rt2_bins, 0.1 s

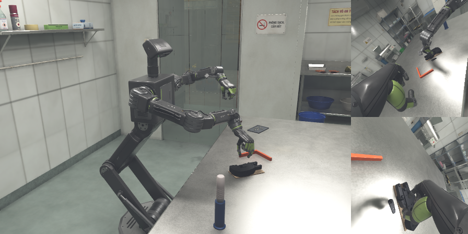R 564 -34 77, -8 -22 -97, 98 -20 -3, 19, tips 16 23 123, 16 71 124, 6 44 71, -9 41 63, -21 39 57. L 400 302 286, 16 -14 -98, -75 63 -21, 16, tips 17 -25 106, 17 -69 107, 6 -44 74, -10 -40 66, -21 -39 59. Base. Camera 762 -1513 749, -36 89 -30, 93 37 -2

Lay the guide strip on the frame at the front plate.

0 127 129 126 127 127 142 165 128 128 128 128 128 128 128 128 128 128 128 128 128 128 128 128 128 128 128 128 128 213 128 128 128 128 128 128 128 128 128 128 128 128 128 128 128 128 128 128
